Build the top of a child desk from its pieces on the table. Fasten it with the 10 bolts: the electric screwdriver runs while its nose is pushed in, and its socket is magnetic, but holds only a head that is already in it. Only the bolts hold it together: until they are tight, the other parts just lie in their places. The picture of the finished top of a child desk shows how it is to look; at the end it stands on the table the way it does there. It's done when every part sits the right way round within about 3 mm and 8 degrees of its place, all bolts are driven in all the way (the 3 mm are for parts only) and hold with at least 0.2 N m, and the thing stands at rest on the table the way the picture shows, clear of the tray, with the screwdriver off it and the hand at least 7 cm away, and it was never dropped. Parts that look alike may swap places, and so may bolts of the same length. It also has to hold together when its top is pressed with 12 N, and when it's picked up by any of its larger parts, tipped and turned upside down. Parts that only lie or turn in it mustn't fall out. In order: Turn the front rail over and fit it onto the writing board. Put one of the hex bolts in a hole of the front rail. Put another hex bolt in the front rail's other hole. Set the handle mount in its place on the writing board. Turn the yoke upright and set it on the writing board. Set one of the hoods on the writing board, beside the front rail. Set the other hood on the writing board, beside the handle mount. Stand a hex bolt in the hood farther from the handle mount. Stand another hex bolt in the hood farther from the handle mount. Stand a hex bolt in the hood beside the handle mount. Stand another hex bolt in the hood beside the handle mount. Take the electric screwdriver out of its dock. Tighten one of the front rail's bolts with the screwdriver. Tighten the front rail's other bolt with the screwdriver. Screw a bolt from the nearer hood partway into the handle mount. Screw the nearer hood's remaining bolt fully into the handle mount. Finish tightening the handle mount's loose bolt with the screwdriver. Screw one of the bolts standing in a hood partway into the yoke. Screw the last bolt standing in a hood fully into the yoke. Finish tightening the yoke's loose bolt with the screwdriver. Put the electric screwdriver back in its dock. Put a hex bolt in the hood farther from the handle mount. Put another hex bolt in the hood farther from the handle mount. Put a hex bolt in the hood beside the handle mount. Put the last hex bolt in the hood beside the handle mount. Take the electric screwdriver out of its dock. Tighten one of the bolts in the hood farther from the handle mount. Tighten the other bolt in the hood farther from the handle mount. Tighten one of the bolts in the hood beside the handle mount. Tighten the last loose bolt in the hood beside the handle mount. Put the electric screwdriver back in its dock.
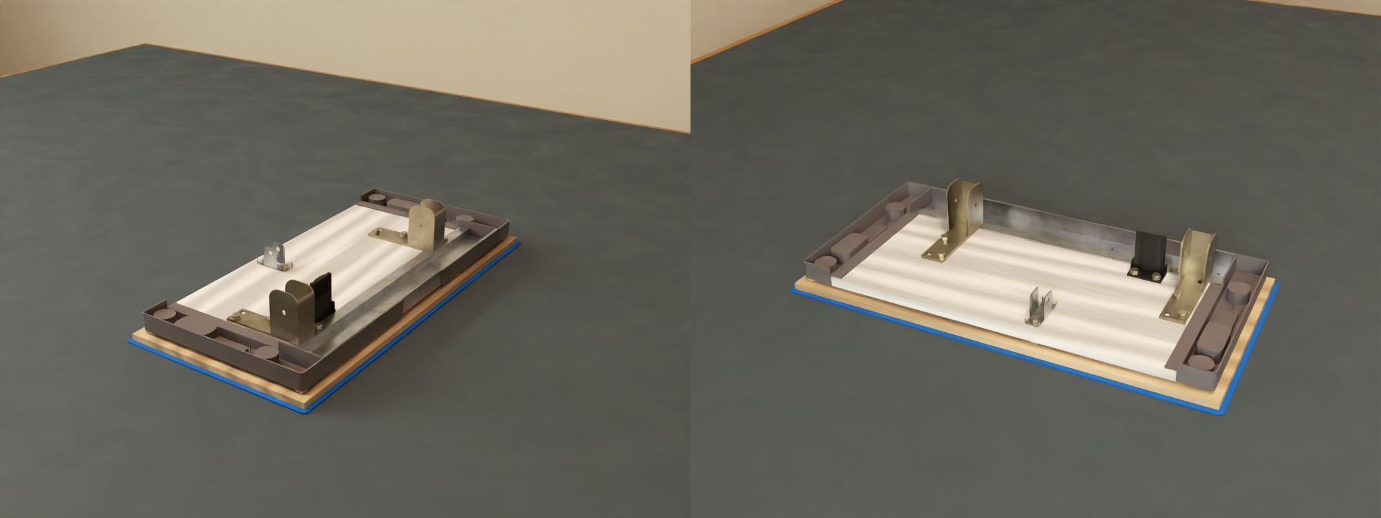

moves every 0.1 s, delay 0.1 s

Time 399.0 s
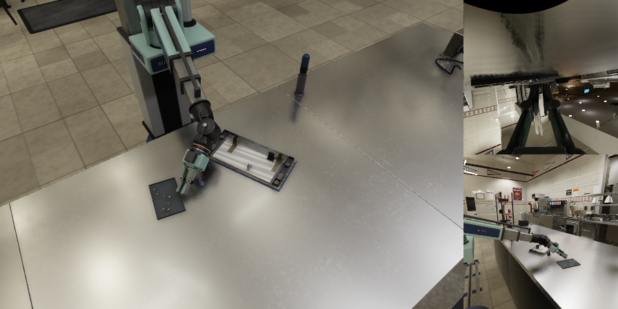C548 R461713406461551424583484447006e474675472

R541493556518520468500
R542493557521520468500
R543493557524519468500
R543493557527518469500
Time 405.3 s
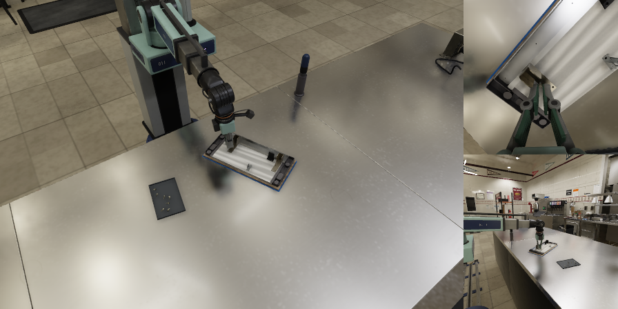C548 R498711455510599502527499404006e480653476

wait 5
R500500500499500499500
hold
hold
hold
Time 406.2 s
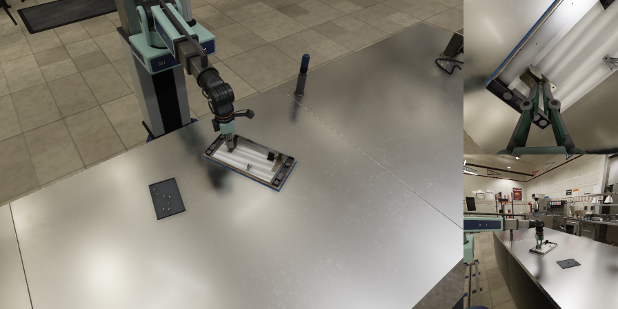C548 R498712455511599501527498404006e480653476

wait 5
R500502500
R500504500
R500505500
R500504500
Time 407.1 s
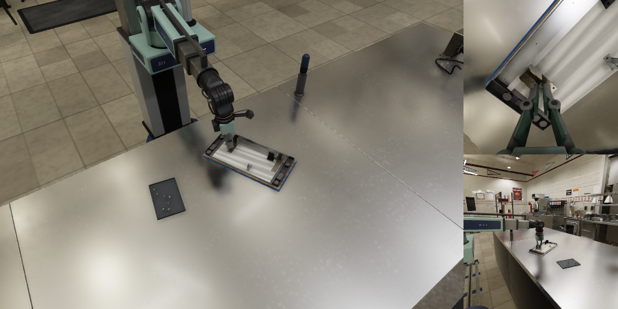C548 R498713455511599501527498404006e480654476

hold
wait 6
R500500500500500500504
hold
hold
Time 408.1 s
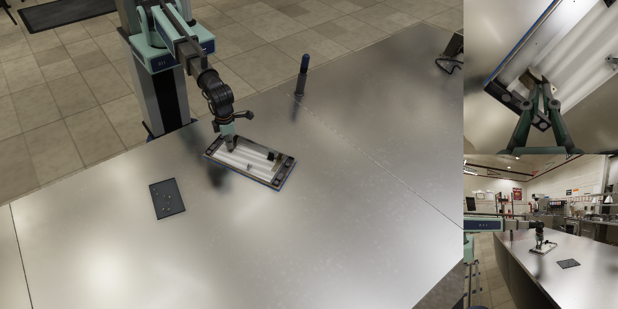C548 R498713455511599501527498404006e480655476

hold
hold
R500499499
R500497499
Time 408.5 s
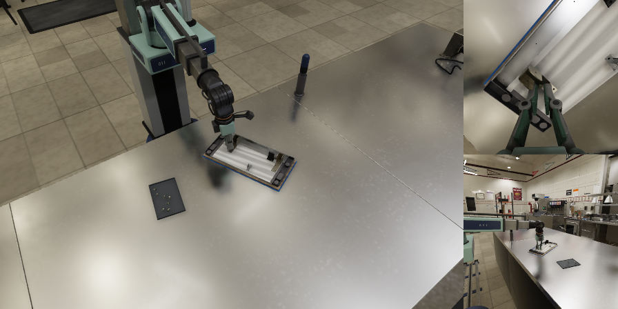C548 R498713455511599501527498404011e480655476

R499494499
R498492500
R498491500
R498493500
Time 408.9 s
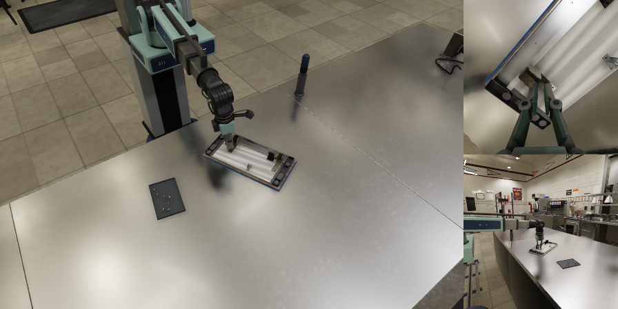C548 R497711455511599501527498404011e480653476

R499496500
hold
hold
hold
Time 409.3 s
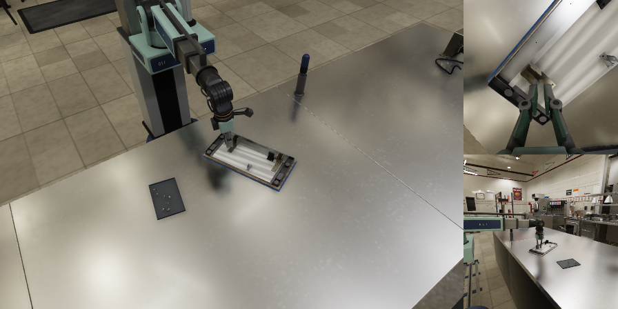C548 R497710455511599501527498404011e479652476

hold
hold
hold
hold
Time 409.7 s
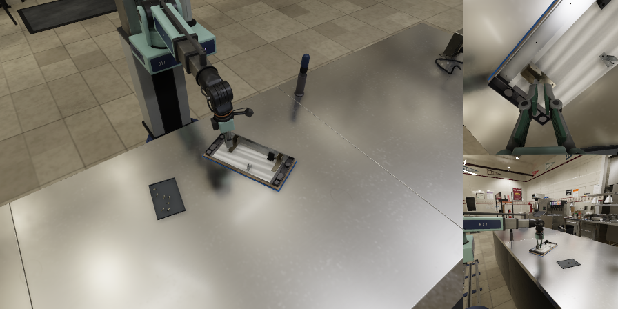C548 R497710455511599501527498404011e479652476

hold
hold
hold
hold
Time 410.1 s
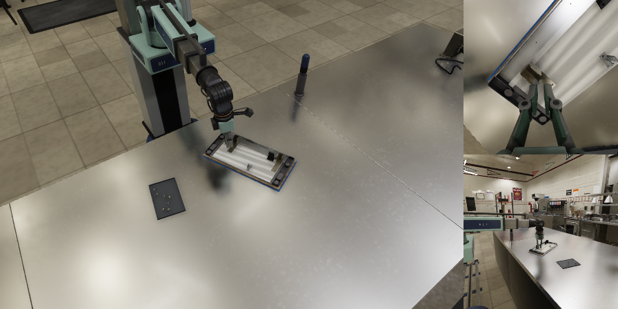C548 R497710455511599501527498404011e479652476

hold
hold
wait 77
R498500498500501501500
R494499495499501503500
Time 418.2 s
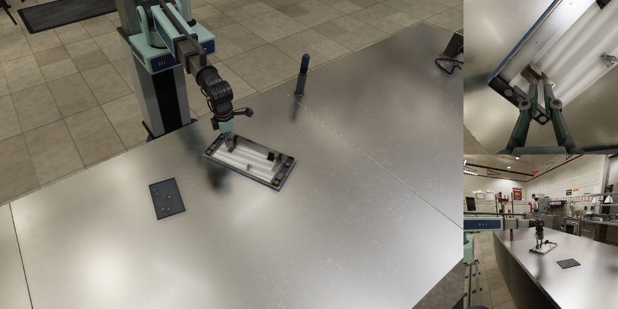C548 R497710455511599501527498404011e479652476

R487499489497501507500
R478499483496501512500
R468498476494501518500
R458498469493502523500
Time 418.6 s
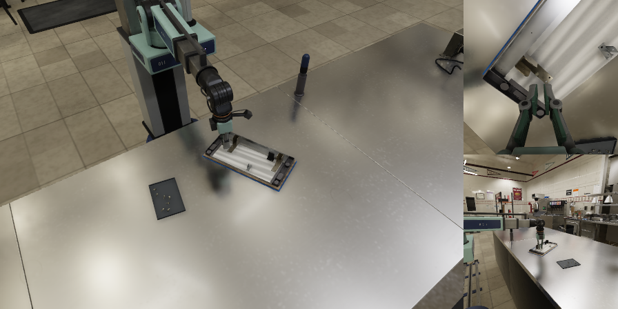C548 R492709451502600498526497403011e480651474

R451497464492502527500
R447497460492503530500
R446497459492503532500
R445497459492504534500
